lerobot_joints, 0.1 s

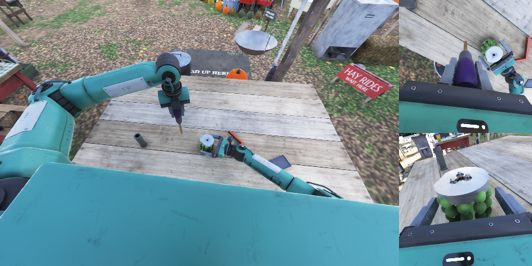R joints 20 30 -62 85 -41 26 -112, 495 15 71, 26 95 -17, 96 -27 -1, 110. L joints 72 41 -73 119 -100 101 -84, 491 151 335, 0 1 -100, 35 -94 0, 34. Torso joints 771. Base. Camera 124 9 787, 52 6 -85, 12 -99 0
{"right_j1.pos": 20.4, "right_j2.pos": 30.3, "right_j3.pos": -61.9, "right_j4.pos": 85.3, "right_j5.pos": -40.5, "right_j6.pos": 26.2, "right_j7.pos": -112.0, "right_grip.pos": 100, "left_j1.pos": 71.6, "left_j2.pos": 40.6, "left_j3.pos": -72.5, "left_j4.pos": 118.6, "left_j5.pos": -100.4, "left_j6.pos": 101.3, "left_j7.pos": -84.3, "left_grip.pos": 31, "t1.pos": 770.9, "forward.pos": 0.0, "left.pos": 0.0, "turn_left.pos": 0.0}

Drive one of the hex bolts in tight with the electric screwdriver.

{"right_j1.pos": 20.2, "right_j2.pos": 30.3, "right_j3.pos": -61.7, "right_j4.pos": 85.2, "right_j5.pos": -40.5, "right_j6.pos": 26.3, "right_j7.pos": -112.3, "right_grip.pos": 88, "left_j1.pos": 74.1, "left_j2.pos": 33.0, "left_j3.pos": -75.7, "left_j4.pos": 115.5, "left_j5.pos": -100.2, "left_j6.pos": 100.3, "left_j7.pos": -79.4, "left_grip.pos": 22, "t1.pos": 772.1, "forward.pos": 0.0, "left.pos": 0.0, "turn_left.pos": 0.0}
